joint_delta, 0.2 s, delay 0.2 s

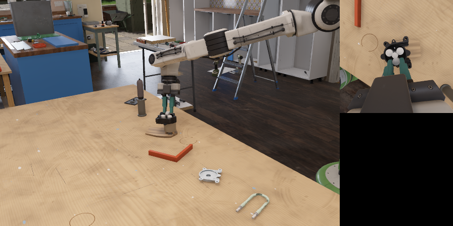R joints 34 76 100 43 -73 -84 -128, 689 -489 104, 21 23 -95, 73 -68 0, 20. Torso joints 489. Base. Camera 1373 788 645, -45 -82 -36, -87 49 -4

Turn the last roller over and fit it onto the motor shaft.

R409475461568448572541497 T501 B500500500
